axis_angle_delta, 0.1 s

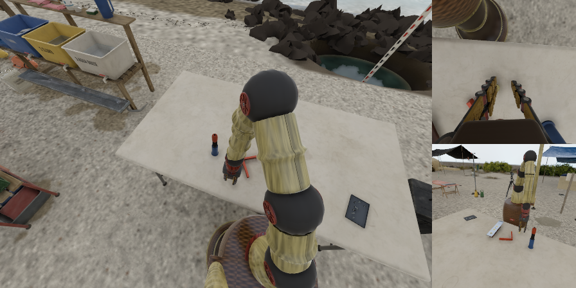R 385 174 42, 0 0 -100, 11 99 0, 36. Base. Camera 45 206 960, 52 8 -85, 16 -99 0

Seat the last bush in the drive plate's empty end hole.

position: 0.8 -1.4 0.5; rotation: -0.35 0.87 -0.34 0.1
